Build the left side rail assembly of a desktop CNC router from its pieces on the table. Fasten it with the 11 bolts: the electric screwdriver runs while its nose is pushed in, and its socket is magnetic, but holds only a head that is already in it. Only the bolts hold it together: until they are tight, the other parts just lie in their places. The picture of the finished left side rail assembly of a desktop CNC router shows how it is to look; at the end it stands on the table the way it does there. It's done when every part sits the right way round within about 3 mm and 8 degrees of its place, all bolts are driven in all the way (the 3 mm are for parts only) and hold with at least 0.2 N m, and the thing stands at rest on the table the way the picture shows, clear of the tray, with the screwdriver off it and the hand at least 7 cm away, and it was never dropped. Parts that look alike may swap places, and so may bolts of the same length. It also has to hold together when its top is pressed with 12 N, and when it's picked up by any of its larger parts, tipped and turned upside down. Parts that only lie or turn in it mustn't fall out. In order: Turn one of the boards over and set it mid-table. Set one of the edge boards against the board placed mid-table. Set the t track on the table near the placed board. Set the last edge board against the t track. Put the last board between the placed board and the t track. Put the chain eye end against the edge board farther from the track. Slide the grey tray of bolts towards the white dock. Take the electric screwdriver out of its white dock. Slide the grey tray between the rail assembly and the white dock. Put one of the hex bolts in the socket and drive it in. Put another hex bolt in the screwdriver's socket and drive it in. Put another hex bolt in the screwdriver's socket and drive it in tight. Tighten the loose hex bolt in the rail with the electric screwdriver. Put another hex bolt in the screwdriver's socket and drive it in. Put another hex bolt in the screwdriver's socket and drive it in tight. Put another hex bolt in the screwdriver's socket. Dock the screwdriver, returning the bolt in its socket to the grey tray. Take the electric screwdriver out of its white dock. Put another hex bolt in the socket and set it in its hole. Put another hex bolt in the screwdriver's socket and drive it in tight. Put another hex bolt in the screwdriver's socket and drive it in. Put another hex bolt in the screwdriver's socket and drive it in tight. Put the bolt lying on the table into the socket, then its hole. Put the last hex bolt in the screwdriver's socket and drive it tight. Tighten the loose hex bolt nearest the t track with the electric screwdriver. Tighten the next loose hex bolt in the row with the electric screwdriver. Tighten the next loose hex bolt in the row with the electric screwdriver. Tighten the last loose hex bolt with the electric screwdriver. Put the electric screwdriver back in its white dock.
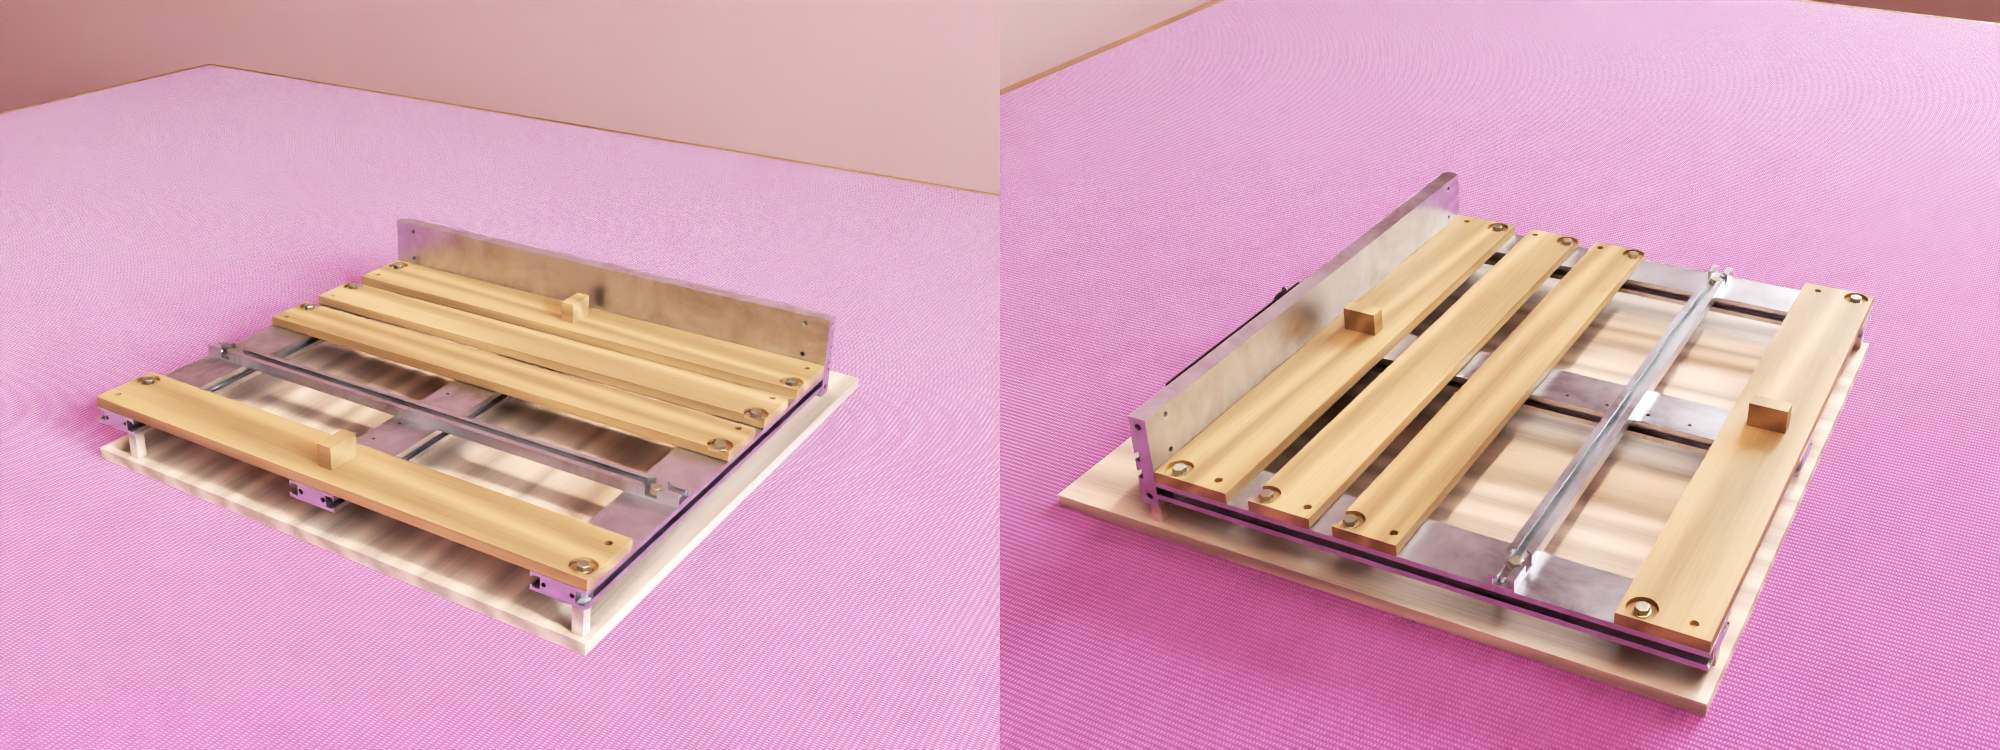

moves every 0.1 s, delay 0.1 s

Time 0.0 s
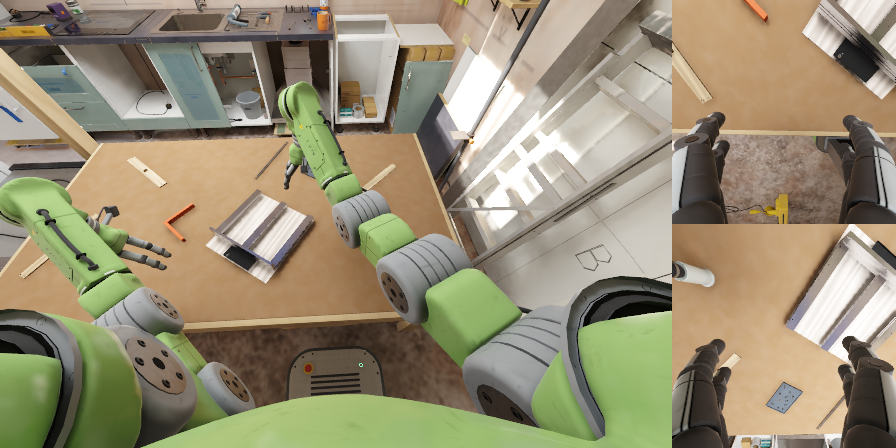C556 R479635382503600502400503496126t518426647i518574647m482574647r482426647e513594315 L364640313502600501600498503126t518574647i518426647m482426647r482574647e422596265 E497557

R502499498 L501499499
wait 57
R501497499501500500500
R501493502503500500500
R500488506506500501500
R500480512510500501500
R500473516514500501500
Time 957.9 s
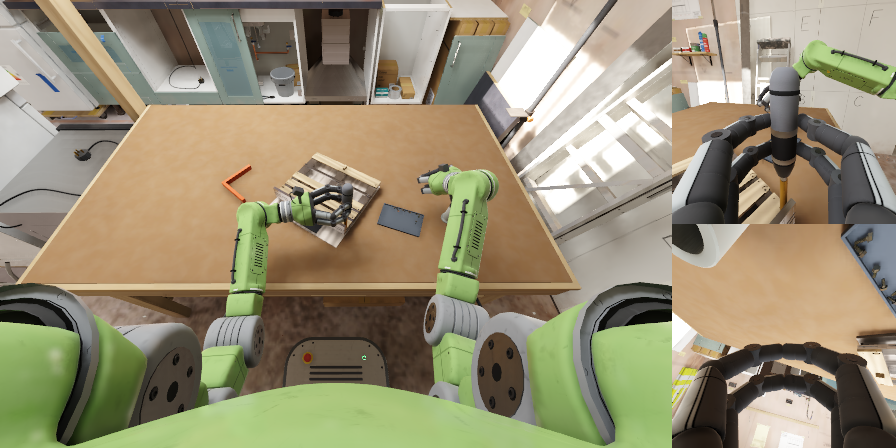C557 R580642386502565576407530477000t518494629i518505629m482506629r482494630e555618267 L504631350599499516516503401023t519520645i518481645m482481645r482520646e448629262 E500558

Lm499542474r499456473
hold
L500504499t499470485
hold
hold
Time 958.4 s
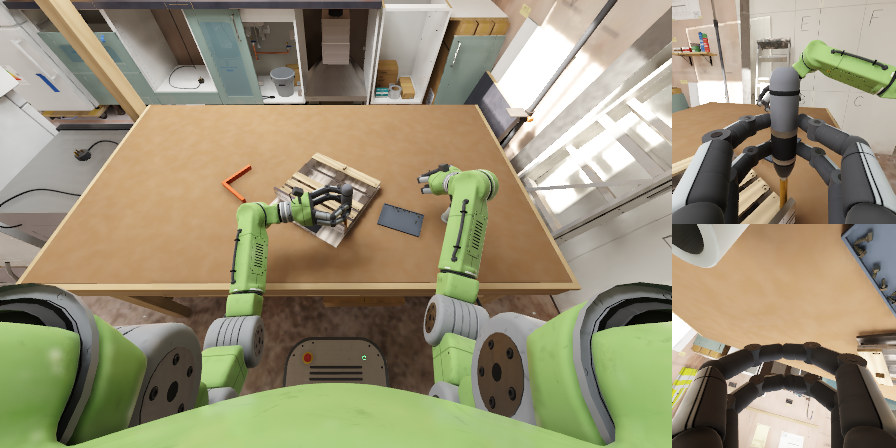C557 R580642386502565576407530477000t518494629i518505629m482506629r482494630e555618267 L504632350599499516516503401023t519520645i518481645m482481645r482520646e448629262 E500558

hold
L500504499
hold
L500504498
hold
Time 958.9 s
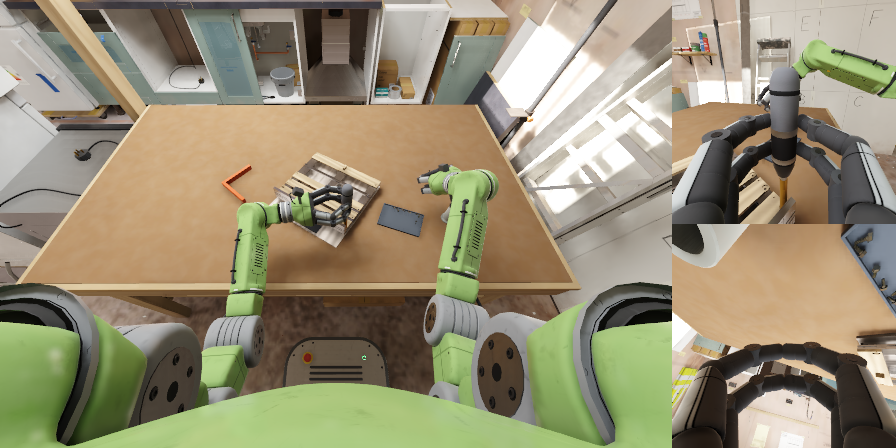C557 R580642386502565576407530477000t518494629i518505629m482506629r482494630e555618267 L504632350599499516516503401023t518520645i518481645m482481645r482520646e448630262 E500558

hold
L500504499
hold
hold
hold
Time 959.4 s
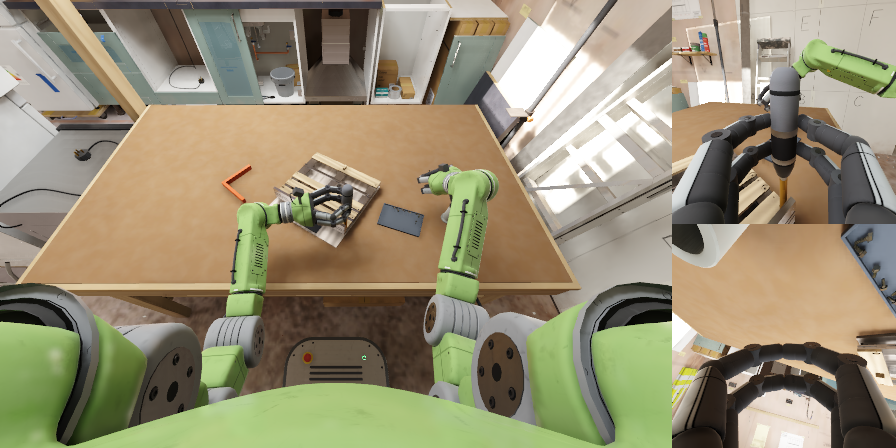C557 R580642386502565576407530477000t518494629i518505629m482506629r482494630e555618267 L504632350599499516516503401023t518520645i518481645m482481645r482520646e448630262 E500558

L500504498t500469484i500541476m500541476
Lt500467482i500539478m500539478r500454470
Lt500468483i500540477
Li500541475m500541476r500455472
L500504499t500470485i500543474m500542475
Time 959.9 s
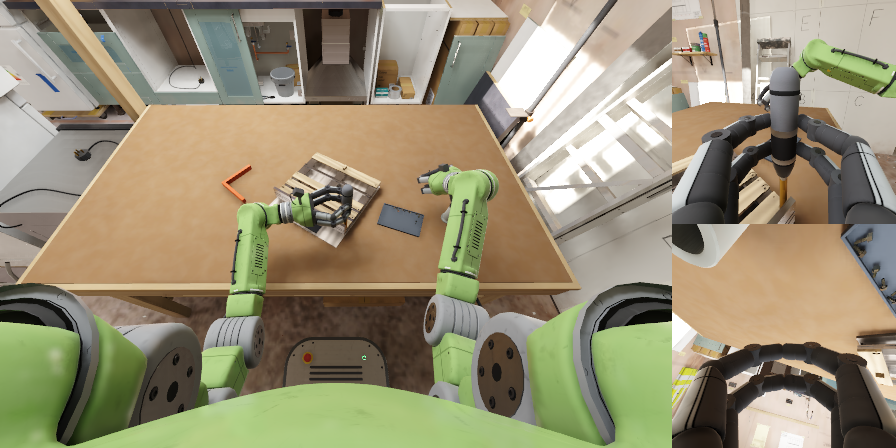C557 R580642386502565576407530477000t518494629i518505629m482506629r482494630e555618267 L504632350599499516516503401023t519519645i518481646m482481645r482520646e448630262 E500558

Lm500542474r500456473
hold
hold
hold
hold
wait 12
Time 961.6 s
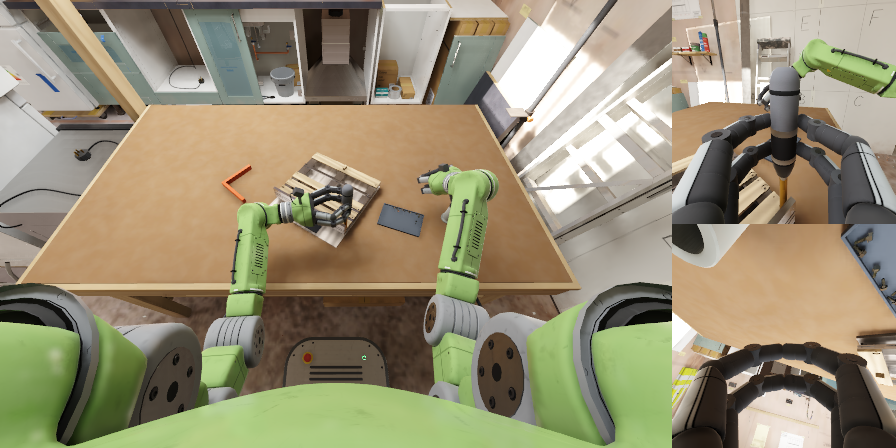C557 R580642386502565576407530477000t518494629i518505629m482506629r482494630e555618267 L504632350599499516516503401023t519520645i518481646m482481645r482520646e448630262 E500558

hold
hold
hold
hold
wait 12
R499497499
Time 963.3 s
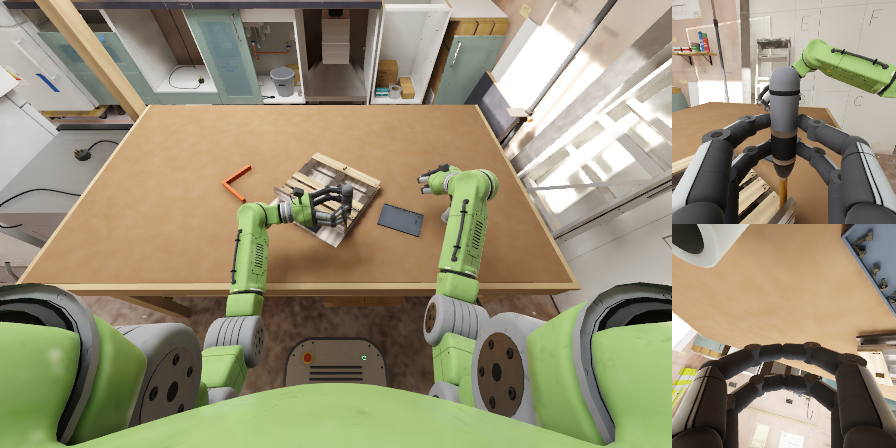C557 R580642386502565576407530477000t518494629i518505629m482506629r482494630e555618267 L504632350599499516516503401023t519520645i518481646m482481645r482520646e448630262 E500558

R499492499501498501500 L500502499
R497485498503495504500 L500499499
R496478496505492508500 L500495499
R493474493507488511500 L500491498
R490471491510483515500 L499487498
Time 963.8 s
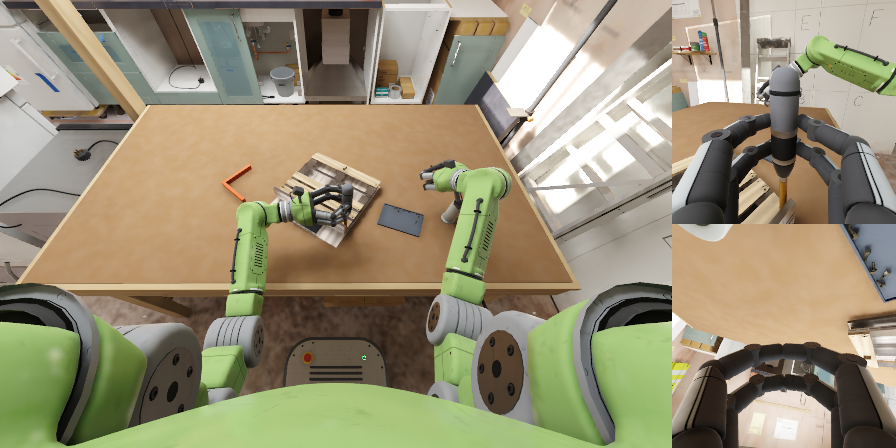C558 R578634385490560579407524471000t518494629i518505629m482506629r482494630e557616267 L504631350599499516516502401023t519520645i518481646m482481645r482520646e448629262 E500558

R486472489512481517500m500490494 L499483498
R483477487512481517500 L501485498
R479486484512480517500 L501485501
R473495481512480518500 L500486504
R470502478512480518500 L500485511501498500500
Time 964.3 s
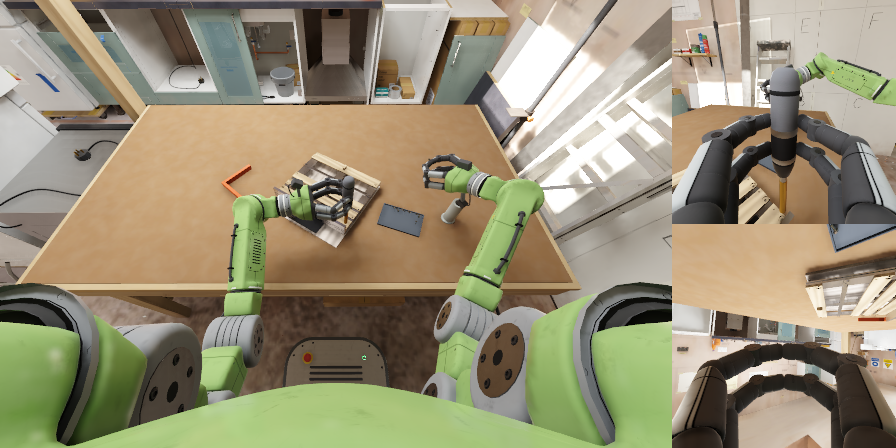C557 R567622378449534579418507443000t518494629i518505629m482506629r482494630e561617266 L504623350599499516516503401023t518520645i518481646m482481645r482520646e448628262 E500558

R471506477512480518500 L501484520500496500500
R474511480512480518500 L501483531500494500500
R476516483512481517500 L501484541500492500500
R481516488509485514500 L503484545500491500500
R487512492506490509500 L506482543500491500500
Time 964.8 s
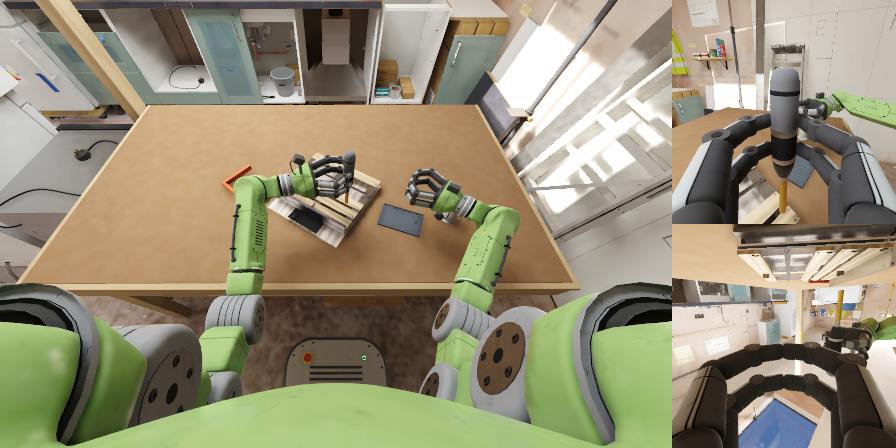C558 R552627368419498559441499419000t518494629i518505629m482505629r482494630e562622266 L505615366597499525525503403023t518520645i518481646m482481645r482520646e448625272 E500558

R492507495504494505500 L513478535500491500500
L522474525500490500500
L530471517501490500500
L535468511501490500500
L537467507500490500500
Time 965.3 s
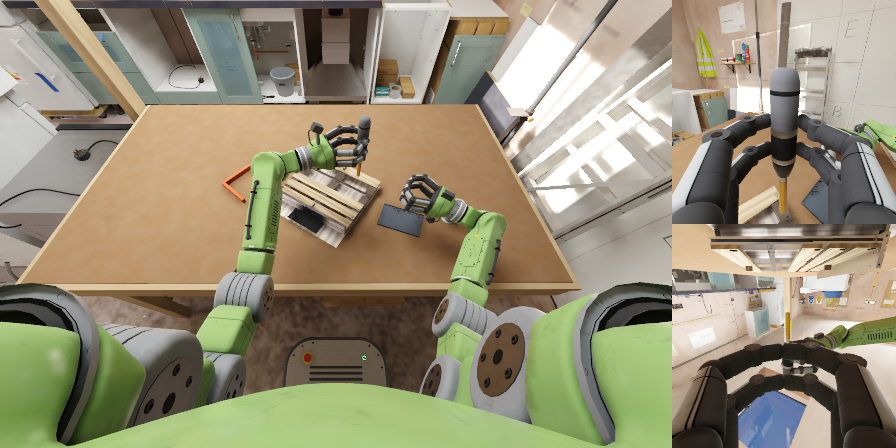C558 R549629366416490553447500415000t518494629i518505629m482505629r482494630e563624268 L516603382592499540540502408023t518520645i518481646m482481645r482520646e452620281 E500558

L540469502500490500500
L538472492500490499500
L533476480501490500500
L530481470501491500500
L530484462500491499500
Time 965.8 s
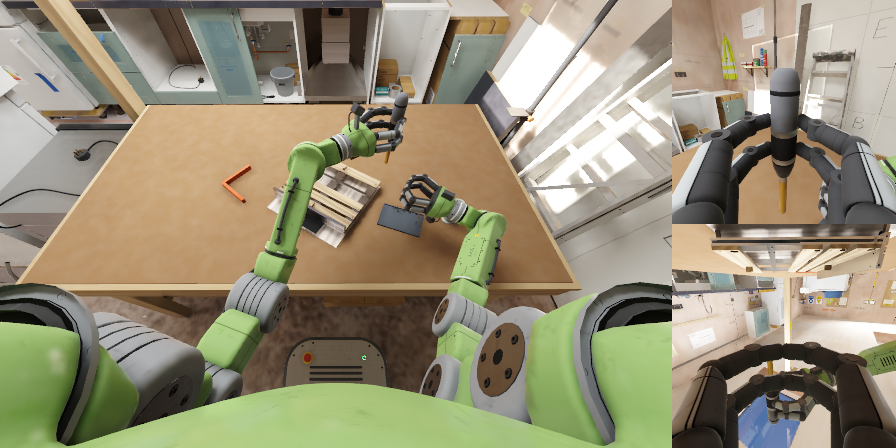C558 R549629366416490553447499415000t518494629i518505629m482505629r482494630e563624268 L536589378583500555555502417023t519520645i518481646m482481645r482520646e460616278 E500558

L528489462500492499500
L524493468501494500500
L516497479500496500500
L508501489500498500500
R499499499 L503502495
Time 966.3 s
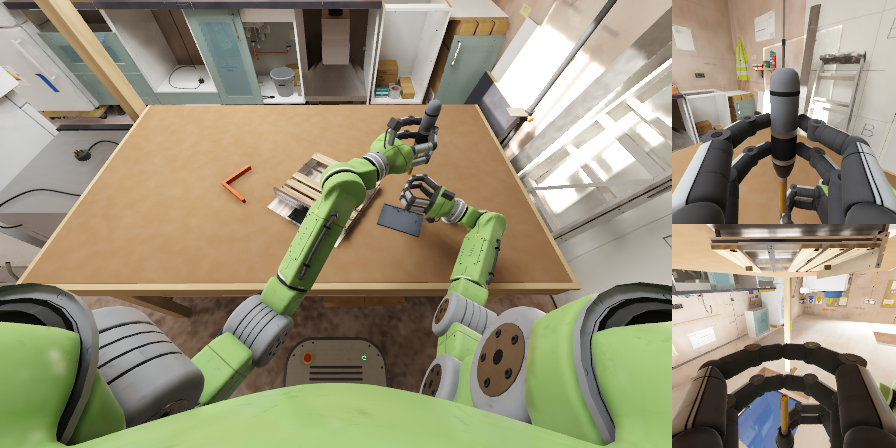C557 R549629366416490553447499415000t518494629i518505629m482505629r482494630e563624269 L548586364576500565565502424023t519520645i518481646m482481645r482520646e463615266 E500558

Li500543473
hold
hold
hold
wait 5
L499499498500499500500m500542475
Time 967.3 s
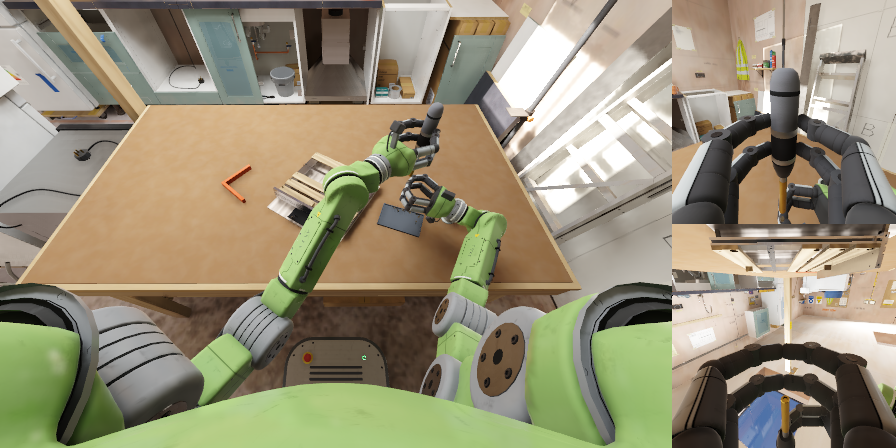C558 R549629366416490553447499415000t518494629i518505629m482505629r482494630e563624269 L549586363576500565565502424023t519520645i518481645m482481645r482520646e463615265 E500558

hold
hold
L499498499
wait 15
L499500499
L499503499
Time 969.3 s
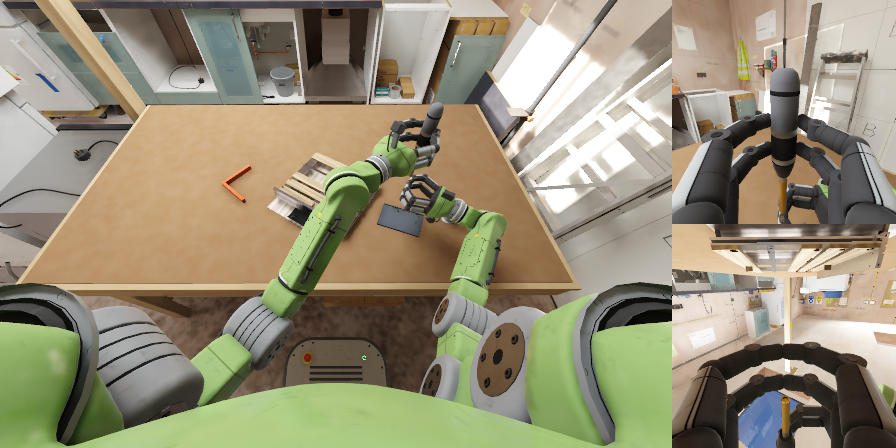C558 R549629366416490553447499415000t518494629i518505629m482505629r482494630e563624269 L549586363576500565565502424023t519520645i518481646m482481645r482520646e463615265 E500558

L500506498
L500507498
L499506498
L499505499
L499505499
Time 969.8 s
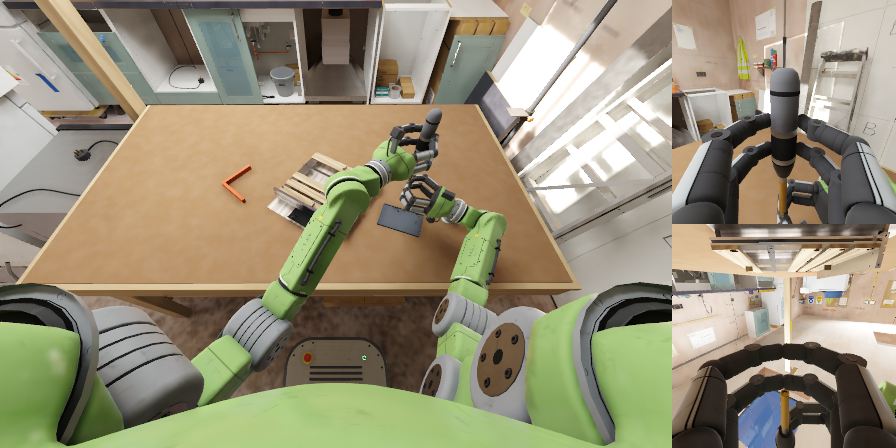C558 R549629366416490553447499415000t518494629i518505629m482505629r482494630e563624269 L549590363576500565565502424023t519520645i518481646m482481645r482520646e463616264 E500558

L499505499
L498506498t500470484
L498507498
L498507499
L499505499
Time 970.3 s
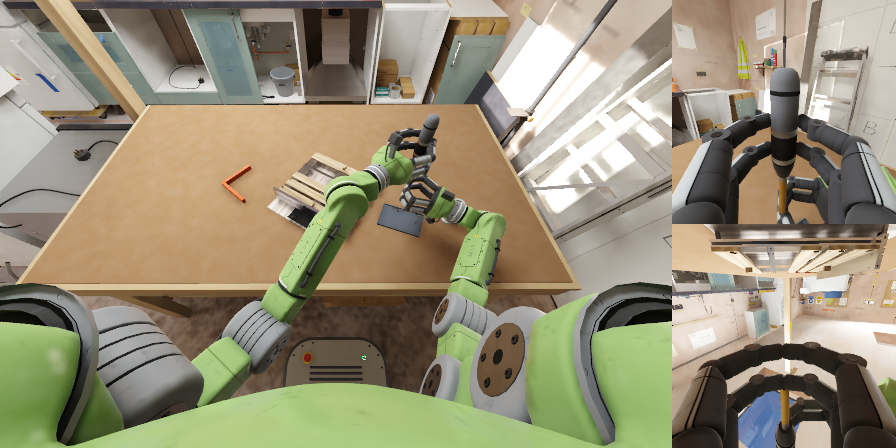C558 R549629366416490553447499415000t518494629i518505629m482505629r482493630e563624268 L549593363576500566566502424023t519520645i518481646m482481646r482520646e462618263 E500558

L499504500
Rt500507496i500489493m500490494r500511493
hold
Rt500506497i500491495m500492496r500509496
Rt500505497i500492495m500493496r500508496 L500501498
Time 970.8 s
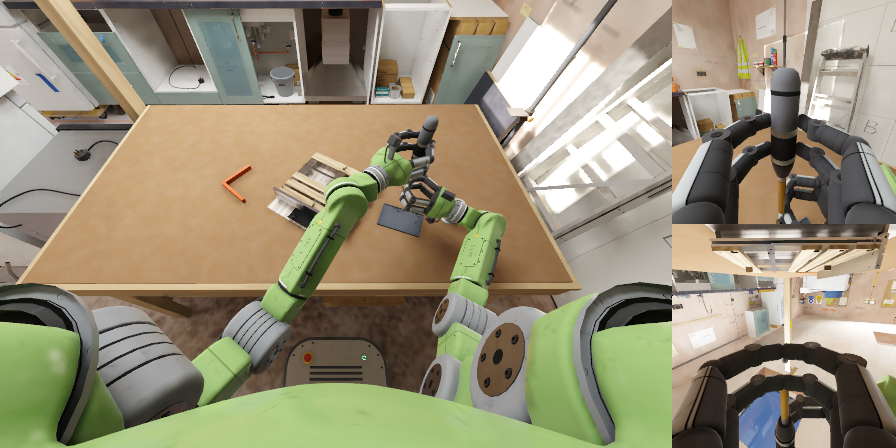C558 R550629366416490553447499415000t518494629i518505629m482504629r482495629e563624269 L549594363576500566566502424023t518520645i518481646m482481646r482519646e462618263 E500558

Rt500506497i500491495m500492496r500509496
Rt500507496i500490494m500491495r500509494 L500501498
Ri500489493m500490494r500510494 L501502499
hold
Rr500511494 L500502500r500457474
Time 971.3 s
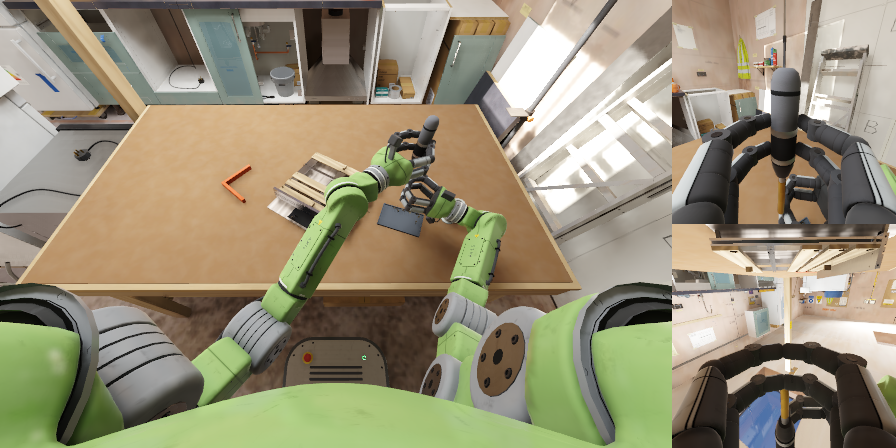C558 R550629366416490553447499415000t518494630i518505630m482504629r482495629e563624269 L549594363575500566566503425023t518520645i518481646m482481646r482519646e462618263 E500558

hold
Rt500507496 L499501499
L499499498
L500498498
L500497498
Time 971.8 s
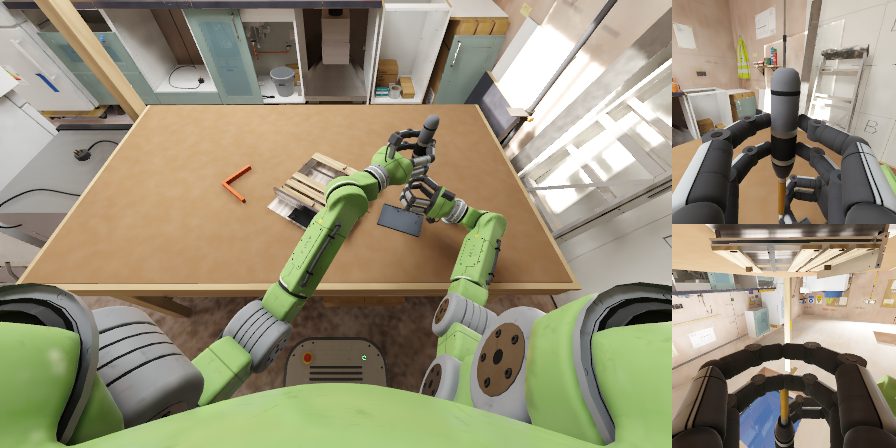C558 R550629366416490553447499415000t518494630i518505630m482505629r482495630e563624269 L549593363576500566566503425023t518520645i518481646m482481646r482519646e462618263 E500558

hold
hold
hold
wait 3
Rt500506497i500490495m500491495r500509495 Lm500543474
Rt500505497i500492496m500493496r500507496
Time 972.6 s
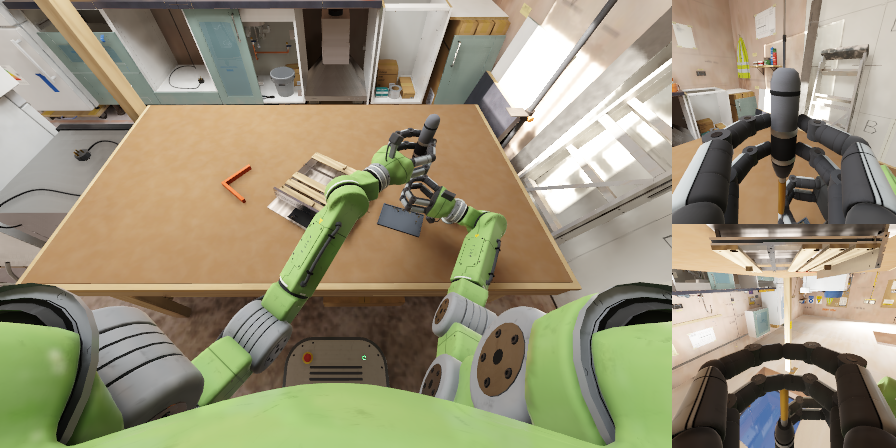C558 R550629366416490553447499415000t518494630i518505630m482505629r482495630e563624269 L549593363576500565565503424023t518520645i518481646m482481646r482519646e462617263 E500558

R499500499t500504498i500493497m500494497r500506497
R499502499i500494497m500495498r500505497 L499499499500500499500
R499504499t500504498r500504497
R499508499i500495497m500496498r500504498
R499510499t500503498
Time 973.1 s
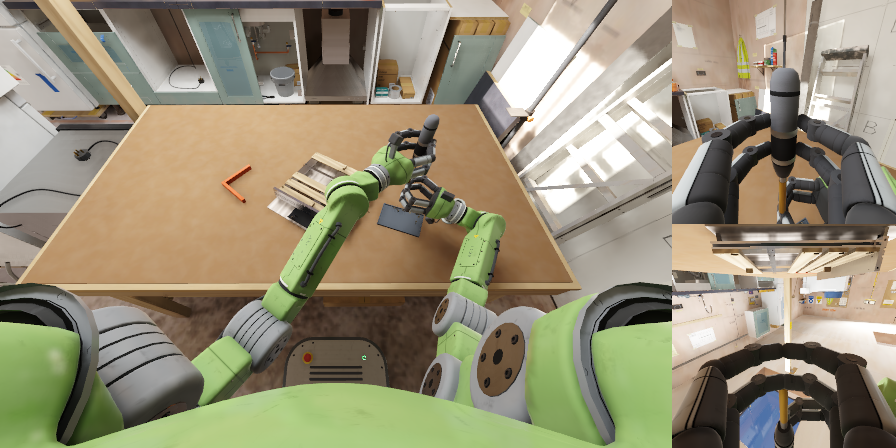C558 R550631366416490553447500415000t518494630i518505631m482504630r482495630e563624269 L549593363576500565565502424023t518520645i518481646m482481646r482520646e462618263 E500558

R499512499r500504498
R498513499m500497498
hold
Rr500503498
R499499499
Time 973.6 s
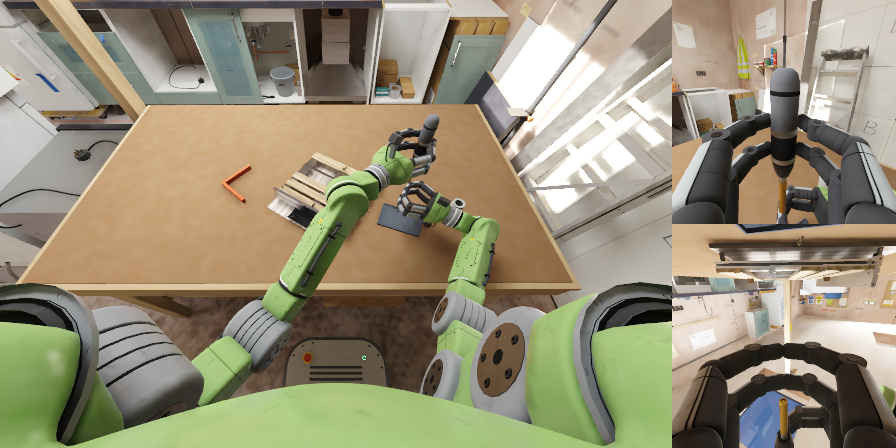C558 R549636366416490553447499415000t518494630i518505631m482504630r482495630e563625269 L549593363576500565565502424023t518519645i518481646m482481646r482520646e462618263 E500558

hold
hold
Ri500495497
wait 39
L498499499t500471485
R502500498 L493500501
R505500496 L485503503500501500500
R508500494 L474508507500502499500
R510500493 L465512509500502499500
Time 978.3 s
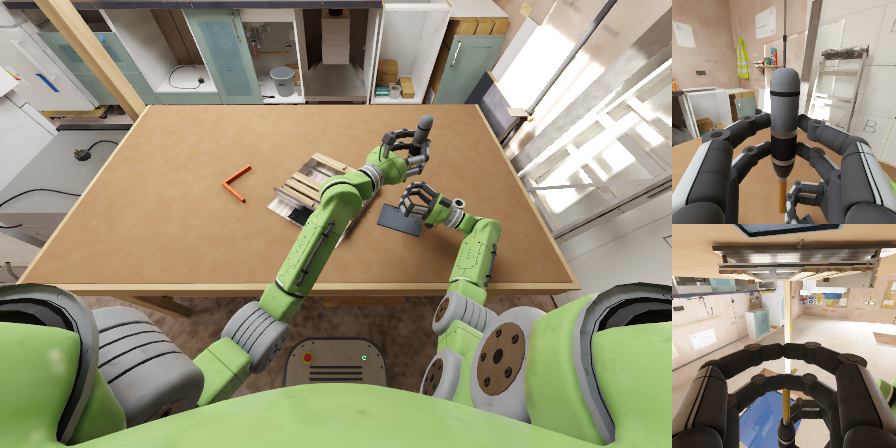C558 R551637365416490553447499415000t518494630i518505631m482504630r482495630e564625269 L545594365576500565565502424023t518520645i518481646m482481646r482520646e461618263 E500558

R512501493499500499500 L459516511500503500500
R513502493497500497500t500502499i500496498m500498499r500503499 L456516513500503500500
R509503494493500493500t500491507i500508507m500509508r500491507 L453516514500503499500
R503503497488500489500t500468516i500529514m500536517r500465517e499491497 L452516513501503499500
R497504500484501485500t500454515i500550515m500555516r500446515 L452516513501503499500
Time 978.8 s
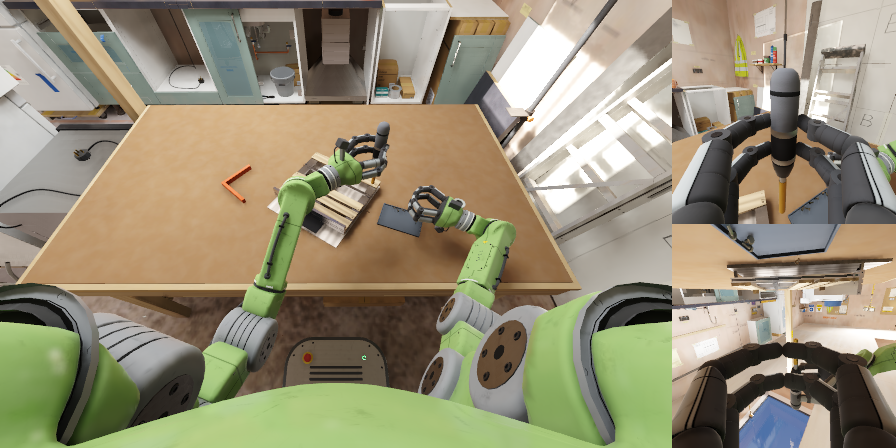C558 R557639362416500554446497416004t518489635i518508634m482508634r482491634e566625268 L522603371580499560560501420023t518520645i518481646m482481646r482520646e455624263 E500558

R493504503482502482500t500458508i500549509m500547508r500453508 L452515513500503500500
R492505504481503481500t500473501i500533502m500529500r500471500 L456514512499503500500
R492505505480504481500t500487499 L461511511500502500500
R492505505480505481500 L471508508500501500500
R492505505481505480500 L480505505500501500500
